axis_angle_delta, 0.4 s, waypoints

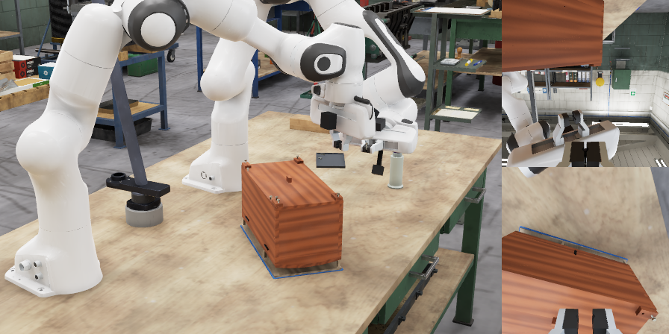R 516 109 259, -2 -2 -100, 88 -47 0, 11. L 546 224 221, -3 -99 -15, 100 -3 0, 2. Camera 1131 -1455 757, -46 83 -32, 88 48 -1

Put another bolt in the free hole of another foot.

right position: 2.2 8.3 1.0; rotation: 0.06 -0.02 1.00 26.2
left position: 0.0 0.0 0.0; gripper: 0.0
